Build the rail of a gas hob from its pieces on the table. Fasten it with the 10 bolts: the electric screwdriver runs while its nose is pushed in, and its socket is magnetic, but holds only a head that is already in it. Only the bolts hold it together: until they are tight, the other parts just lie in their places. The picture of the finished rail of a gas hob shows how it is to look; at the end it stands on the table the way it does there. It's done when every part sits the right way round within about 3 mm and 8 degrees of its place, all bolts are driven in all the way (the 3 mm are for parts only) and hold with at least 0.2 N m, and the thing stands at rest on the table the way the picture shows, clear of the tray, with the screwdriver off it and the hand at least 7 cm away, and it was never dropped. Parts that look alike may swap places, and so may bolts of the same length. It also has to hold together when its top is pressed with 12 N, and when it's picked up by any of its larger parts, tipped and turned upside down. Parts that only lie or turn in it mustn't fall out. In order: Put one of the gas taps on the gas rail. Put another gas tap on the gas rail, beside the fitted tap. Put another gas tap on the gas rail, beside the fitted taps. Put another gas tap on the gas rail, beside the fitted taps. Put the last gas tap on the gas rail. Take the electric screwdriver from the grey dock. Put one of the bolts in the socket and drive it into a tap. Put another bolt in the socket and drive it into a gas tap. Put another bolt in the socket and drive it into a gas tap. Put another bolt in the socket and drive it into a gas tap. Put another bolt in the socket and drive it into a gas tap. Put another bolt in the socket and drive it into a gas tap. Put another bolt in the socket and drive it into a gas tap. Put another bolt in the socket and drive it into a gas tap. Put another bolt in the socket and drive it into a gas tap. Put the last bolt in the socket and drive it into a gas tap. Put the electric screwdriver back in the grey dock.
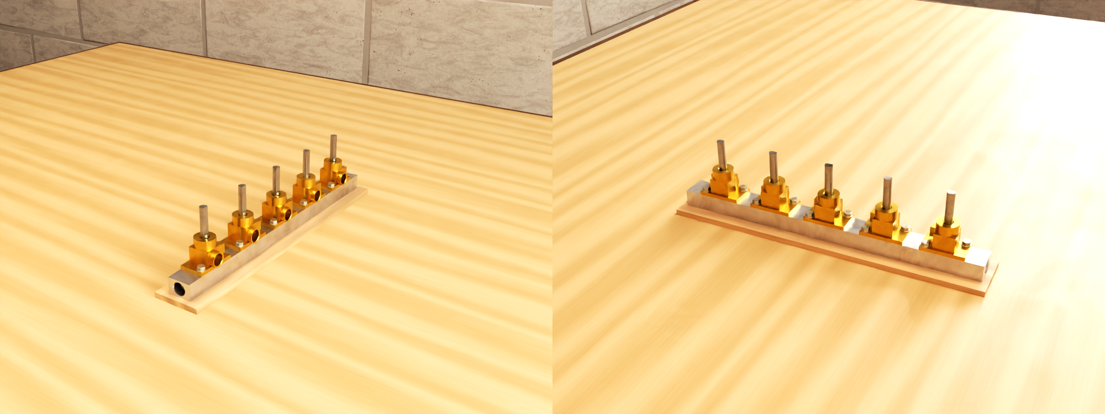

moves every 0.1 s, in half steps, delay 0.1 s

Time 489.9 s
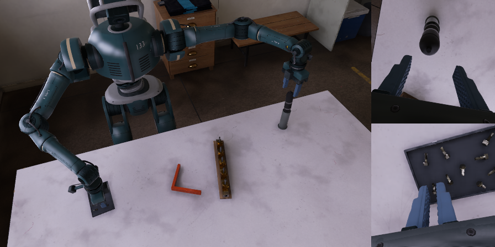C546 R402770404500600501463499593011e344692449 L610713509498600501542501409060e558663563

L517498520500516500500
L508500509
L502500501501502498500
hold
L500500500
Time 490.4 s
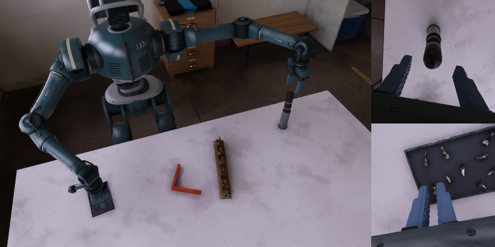C546 R402770404500600501463499593011e344692449 L613713513499600501531501405060e558663564

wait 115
L500502500
L498504499
L496512499501500498500
L494524498501500496500
L492534498499500496500
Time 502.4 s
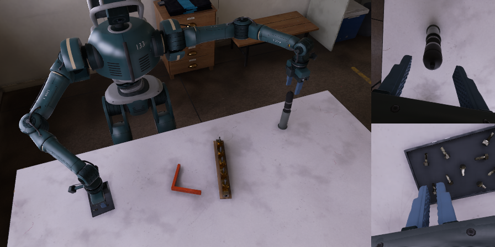C546 R402770404500600501463499593011e344692449 L612716513501600501531501405060e558663565

L494542498499500496500
L498546501
L499548502
L500548500
L500546500
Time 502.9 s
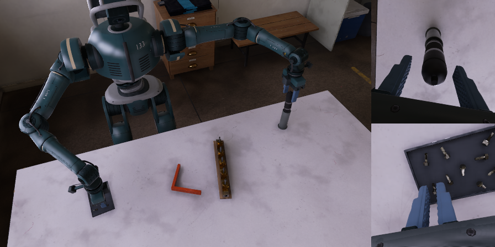C546 R402770404500600501463499593011e344692449 L611728513502600501531500405060e558665566

L500542500
L501532498
L501522498
L501514498
L501508498
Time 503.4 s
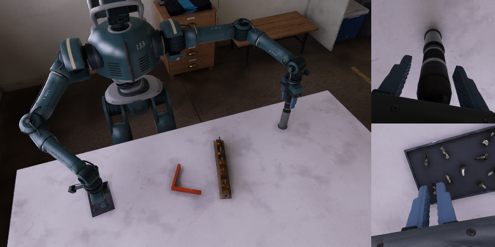C546 R402770404500600501463499593011e344692449 L612736512502600501531500405060e558665564

L500504500
hold
hold
L500500500500500500460
L500500500500500500460
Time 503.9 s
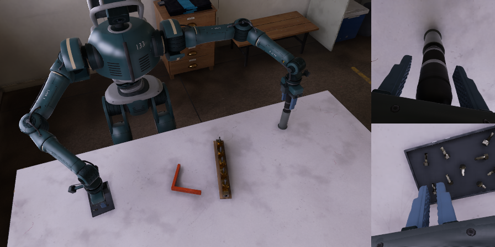C546 R402770404500600501463499593011e344692449 L612737512503600501531500405057e558665564

L500500500500500500460
L500500500500500500460
L500500500500500500461
hold
hold
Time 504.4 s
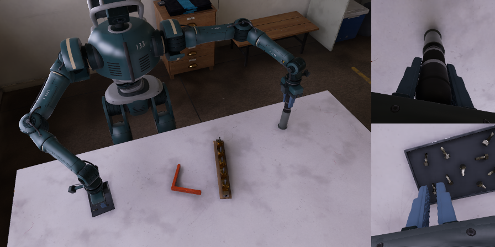C546 R402770404500600501463499593011e344692449 L612737512503600501531500405033e558665564

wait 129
R500502500
R500508500
R502514501
R502518501
R500520500
R500520500498502499500
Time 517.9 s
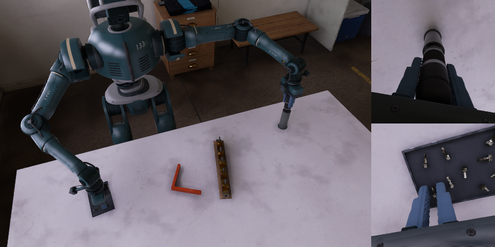C546 R402773404500600501463499593011e345693449 L612737512503600501531500405033e558665564

R500516500
R498510499
R498506499
hold
R498506499500500500488
hold
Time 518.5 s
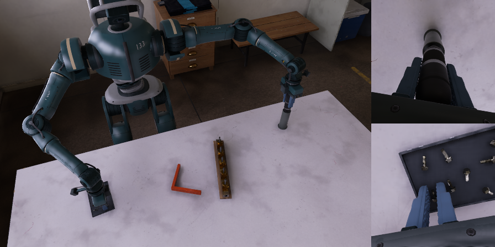C546 R402776404500600500464499593010e346694449 L612737512503600501531500405033e558665564

hold
hold
hold
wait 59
R498502499 L500496500
R498496499 L500488500
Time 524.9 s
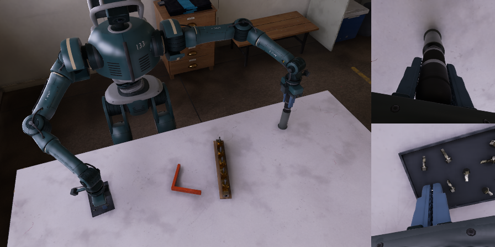C546 R402776404500600500464500593002e346694449 L612737512503600501531500405033e558665564

R501482502 L500472500
R508466507501500498500 L501454498
R521458515504498493500 L500436500
R534454525506498487500 L499426502
R547454537508498481500 L499418502
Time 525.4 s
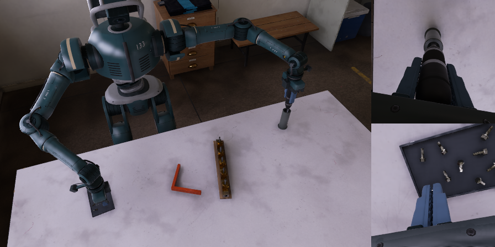C546 R404769406502600501463499593002e344692449 L612728512502600501531500405033e558665566

R561458546509498476500 L499414502
R569462550511498472500 L490420497500502500500
R568462552511498472500 L476434489499506502500
R567460554509498471500 L455454476498512506500
R567460556509496471500 L433474467497516510500
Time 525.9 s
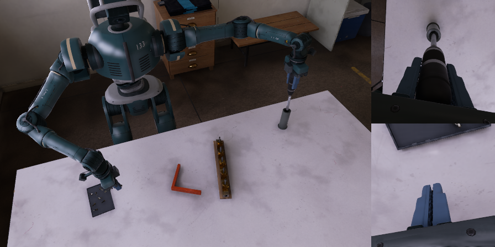C546 R423756419527596510462501592002e341692450 L608706511501600500528500404033e558663567

R569458556511496472500 L417488463494518513500
R569456554511498472500 L412496461493520515500
R568460552511498472500 L408498460493522515500
R565466547508498473500 L401498460494522513500
R557474540507498477500 L401498460492520512500
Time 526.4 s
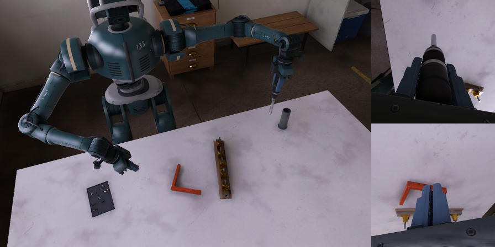C546 R442745434550584520460503591002e343696451 L585703501489599496510497401033e557664569

R546482535505498483500 L402498458490520514500
R532492524503500490500 L404500458490522514500
R521500513501500496500 L406504459490522514500
R511504505 L404504458490522514500
L404500457490520514500
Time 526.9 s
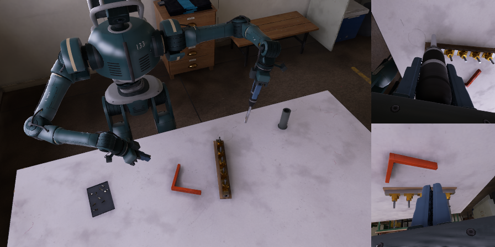C546 R451742441559578523459504591002e346699451 L559704490477597491490489401033e558663567

L404498457490520514500
L405500455488520513500
L406502453486520512500e506488466
L408502453486520512500
L405504455486520512500
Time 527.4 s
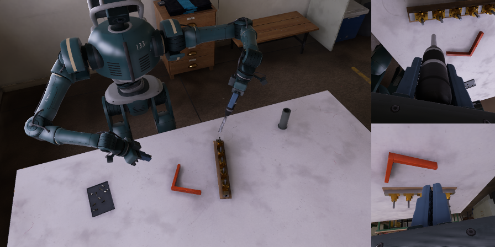C546 R452742441559578523459504591002e346698452 L533704478464592487473476407033e559661559

L404504452486520511500e504488451
Re497500497 L403500456486520511500
L405496463484518512500e499488454
Re499504498 L408496464484518512500
L407494462482518511500e495482446
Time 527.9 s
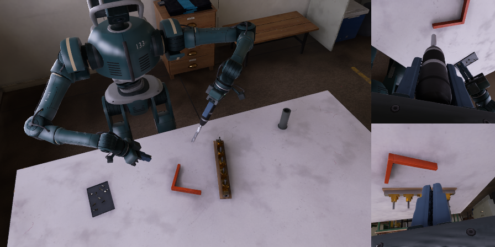C546 R452742441559578523459504591002e346697451 L507705466453586482460461417033e560659545

L406502459484518512500
L407496455483516509500
L416502460484514510500
L431504467487512509500
L453506477492508506500
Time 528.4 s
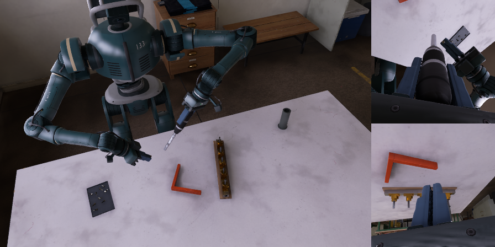C546 R451742441559578523459504591002e346698451 L483705456443579479452446431033e557658528

L472504488
L488502492498500501500e497494491
hold
hold
hold
